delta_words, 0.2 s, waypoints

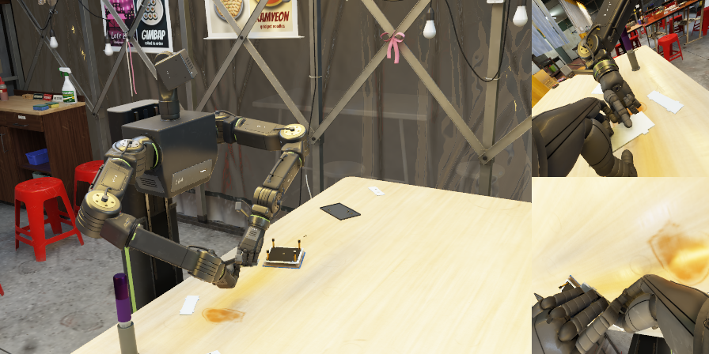R -123 738 1451, 22 -3 97, 10 99 1, 0, tips 13 33 104, 20 44 106, 5 45 105, -8 35 50, -18 34 46. L -105 740 1459, -25 97 8, 26 -2 96, 30, tips 12 -10 91, 13 -68 91, 5 -37 62, -8 -34 55, -18 -33 49. Base. Camera 837, -1 31 95, 100 5 0

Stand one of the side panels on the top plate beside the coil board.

R left 1 near 5 open 1t500505499i499496499m500499500r500500500l500500500 L up 5 open 1t500500500i500500500m500500500r500500500l500500500
